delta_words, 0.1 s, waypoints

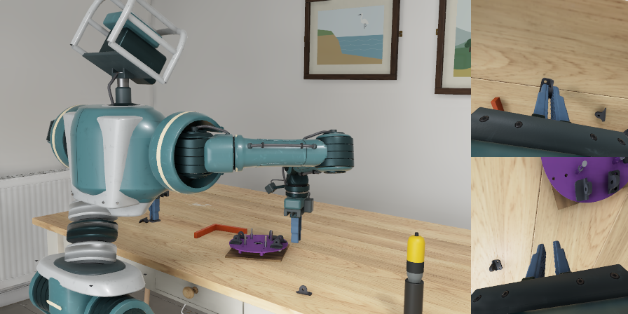R 171 452 1528, 0 100 0, 33 0 94, 15. L -276 473 1854, -1 100 0, -68 0 74, 6. Base. Camera 543, 0 14 99, 100 0 0

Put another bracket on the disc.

R away 1 L right 22 up 2 near 7 cw 9 close 6 B500499500
